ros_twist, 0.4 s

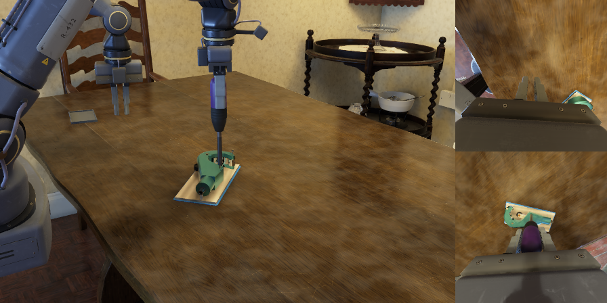R 550 -108 200, 2 -1 -100, -50 -87 0, 35. L 432 170 123, 0 -1 -100, 94 -34 0, 13. Base. Camera -16 -1023 511, 50 78 -37, 84 -54 1

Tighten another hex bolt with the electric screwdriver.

right_twist: {linear: {x: -0.001, y: 0.000, z: -0.021}, angular: {x: 0.00, y: 0.00, z: 0.00}}
right_gripper: {position: 0.001}
left_twist: {linear: {x: 0.000, y: 0.000, z: 0.000}, angular: {x: 0.00, y: 0.00, z: 0.00}}
left_gripper: {position: 0.013}
cmd_vel: {linear: {x: 0.000, y: 0.000}, angular: {z: 0.000}}
